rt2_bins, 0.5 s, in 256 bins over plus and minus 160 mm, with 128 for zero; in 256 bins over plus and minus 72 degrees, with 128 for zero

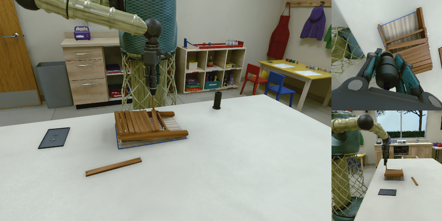R 542 19 212, 0 0 -100, 91 -41 0, 35. Base. Camera 1463 4 517, -89 8 -45, 8 100 2

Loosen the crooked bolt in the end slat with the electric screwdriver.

0 128 128 128 128 128 128 198 128 128 128
